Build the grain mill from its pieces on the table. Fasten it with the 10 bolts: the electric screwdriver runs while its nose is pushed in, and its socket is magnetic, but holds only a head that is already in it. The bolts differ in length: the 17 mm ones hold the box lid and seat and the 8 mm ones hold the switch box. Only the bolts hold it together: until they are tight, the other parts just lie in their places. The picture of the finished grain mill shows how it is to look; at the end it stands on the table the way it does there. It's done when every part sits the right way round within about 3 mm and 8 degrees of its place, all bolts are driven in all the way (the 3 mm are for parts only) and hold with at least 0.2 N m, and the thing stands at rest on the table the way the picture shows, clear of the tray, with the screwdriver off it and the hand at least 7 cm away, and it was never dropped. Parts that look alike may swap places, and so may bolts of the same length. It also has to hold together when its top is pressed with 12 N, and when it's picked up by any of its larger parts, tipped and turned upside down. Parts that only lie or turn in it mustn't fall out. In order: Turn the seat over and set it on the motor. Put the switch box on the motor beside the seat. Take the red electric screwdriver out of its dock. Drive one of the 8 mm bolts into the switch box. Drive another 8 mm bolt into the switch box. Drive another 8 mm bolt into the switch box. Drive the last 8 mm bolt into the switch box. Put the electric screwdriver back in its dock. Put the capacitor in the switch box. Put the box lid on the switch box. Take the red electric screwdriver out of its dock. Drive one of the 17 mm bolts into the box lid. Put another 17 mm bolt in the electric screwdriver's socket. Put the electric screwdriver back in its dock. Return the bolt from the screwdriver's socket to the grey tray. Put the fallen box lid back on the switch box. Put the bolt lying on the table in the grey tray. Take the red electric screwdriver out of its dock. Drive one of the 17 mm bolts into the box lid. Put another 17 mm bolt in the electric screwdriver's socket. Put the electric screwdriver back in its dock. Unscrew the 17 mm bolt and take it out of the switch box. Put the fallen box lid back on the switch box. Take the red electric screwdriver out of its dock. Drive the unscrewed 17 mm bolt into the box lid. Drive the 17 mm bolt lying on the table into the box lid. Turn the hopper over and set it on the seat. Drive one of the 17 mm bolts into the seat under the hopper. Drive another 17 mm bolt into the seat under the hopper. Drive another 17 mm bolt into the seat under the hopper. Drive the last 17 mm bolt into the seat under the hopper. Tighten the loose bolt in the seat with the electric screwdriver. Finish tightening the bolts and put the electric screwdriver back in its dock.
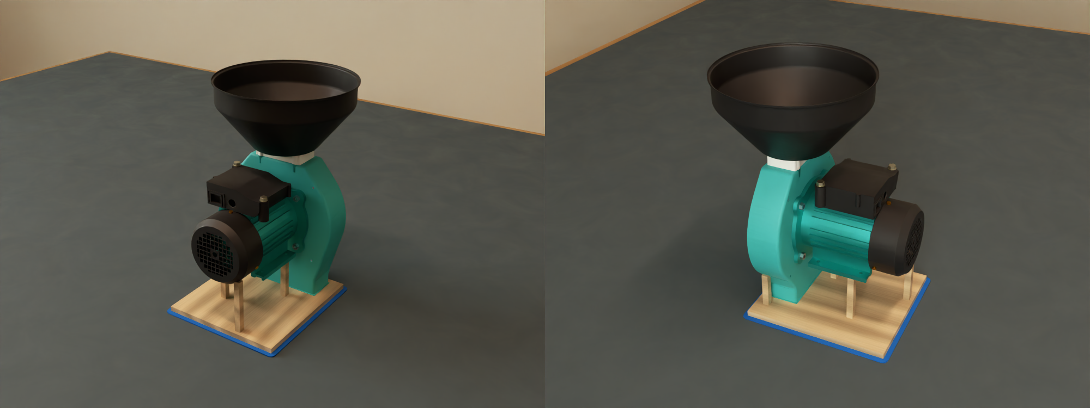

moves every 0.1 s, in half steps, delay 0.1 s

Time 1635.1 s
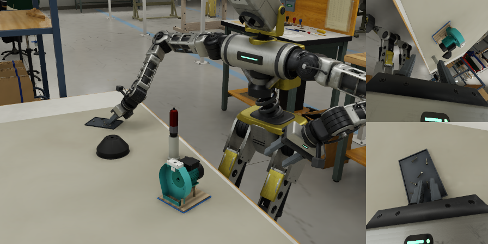C522 R418678685438571533547500588012e478593716 L566634510446571545419442494056e655595527

R500494500500500500497
R500488498
R500484500498500498500
R500482500495500491500
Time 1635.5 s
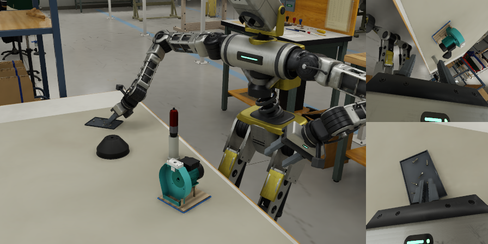C522 R419676685438571533547500588009e479592717 L566634510446571545419442494056e655595527

R500484500489500479500
R502488500484500468500
R504490498479500458500
R505490495474500451500
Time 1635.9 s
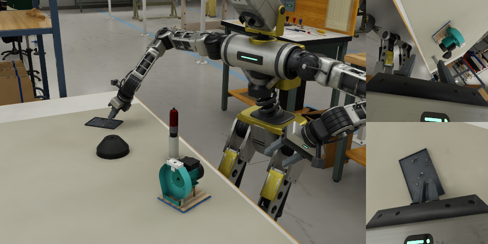C522 R419673685457587524547499588009e482589720 L566634510446571545419442494056e655595527

R506488497472502449500
R507488495474500453500
R507490493477498458500
R505492495482500468500
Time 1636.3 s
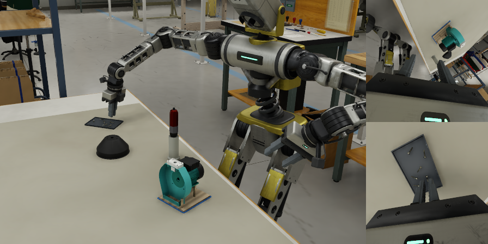C522 R420671684491599506547499588009e481589719 L566634510446571545419442494056e655595527

R504494496489500479500
R502498498495500491500
hold
R500500502
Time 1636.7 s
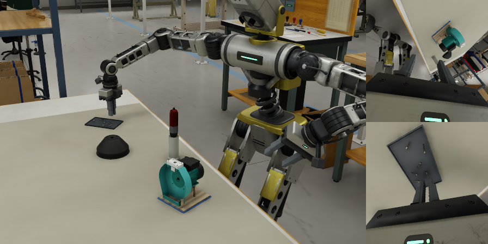C522 R421670684500600500547500588009e479590717 L566634510446571545419442494056e655595527

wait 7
R500498500
Re502510504 L500498500e500510500
Re505520505 Le500520498
Re507526507 Le500526498
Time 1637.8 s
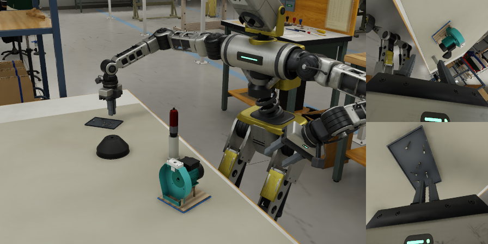C522 R421670684500600500547500588009e480592718 L566634510446571545419442494056e655597526

R500498500e507528507 Le498530498
Re507530507 Le498534498
Re505532505 Le496538496
Re505532505 Le494540497
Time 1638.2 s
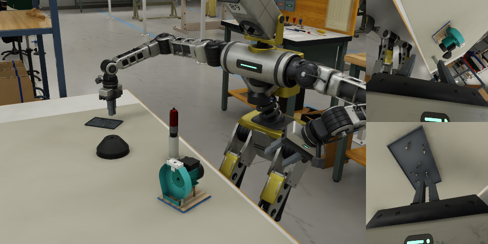C522 R421670684500600500547500588009e481599719 L566634509446571545419442494056e654605526

R500500500e504530504 L500500500e494538497
R500502500e502524502 Le494532497
L500502500
Re500512500 Le496516498
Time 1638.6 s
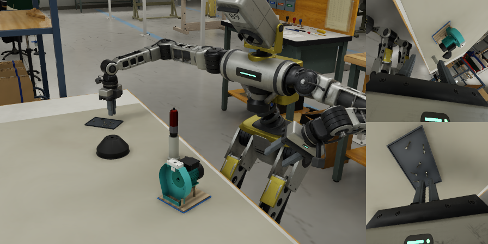C522 R421670684500600500547500588009e482604720 L566634510446571545419442494056e653611525

hold
hold
hold
hold
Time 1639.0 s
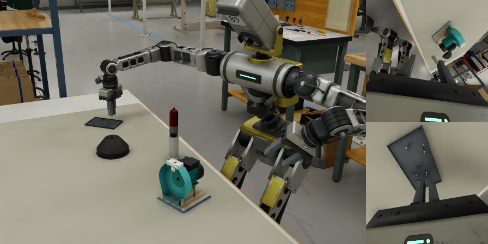C522 R421670684500600500547500588009e482605720 L566634509446571545419442494056e653613525

hold
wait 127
L498500502498502500500
L493500509496504500500
L484500520493508505500
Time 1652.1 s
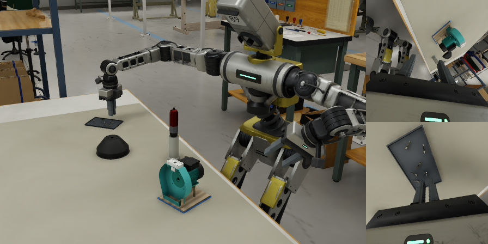C522 R421670684500600500547500588009e482605720 L566634510447572545419442496056e653613525

L474500535485516508500
L463502549479524511500
L451502560474530515500
L444500569472532517500
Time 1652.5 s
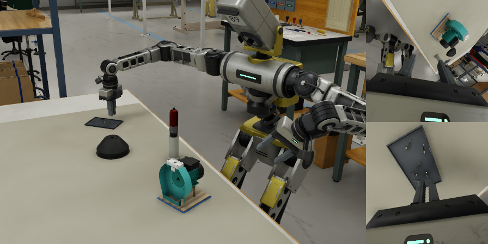C522 R421670684500600500547500588009e482605720 L561634517448573543422438511056e651616524

L442500571472534517500
L444500571470536516500
L444500571470536516500
L442498571472534515500
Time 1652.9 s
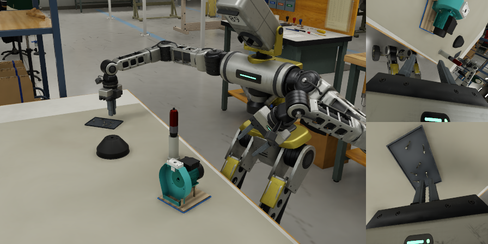C522 R421670684500600500547500588009e482605720 L547634535450577539440436549056e635628519

L444498571472536515500
L446500571472536515500
L444500571473536513500
L444500571473536513500
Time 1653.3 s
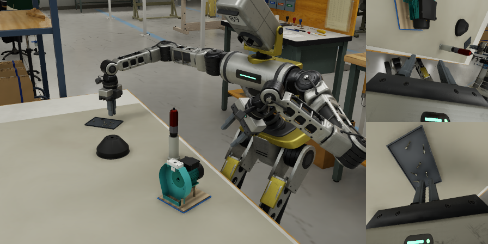C522 R421670684500600500547500588009e482605720 L534634551451580536465445575056e615632517

L444500571473538513500
L444498571473538513500
L444498571473538513500
L444500571473538513500
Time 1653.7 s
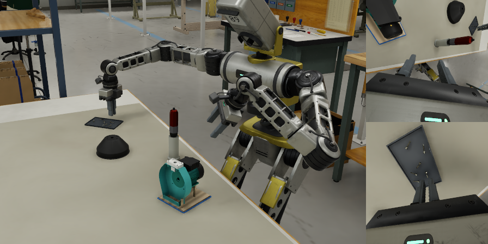C522 R421670684500600500547500588009e482605720 L521634567453582533495460592056e593632518

L446500569473538511500
L446500569473538511500
L444500571473540511500
L446500569475538511500
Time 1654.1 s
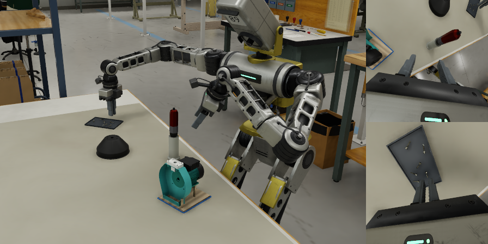C522 R421670684500600500547500588009e482605720 L509634583455585529526481595056e573627525

L451500562479534509500
L458500551483528508504
L470500536489520505500
L484500522492512503500
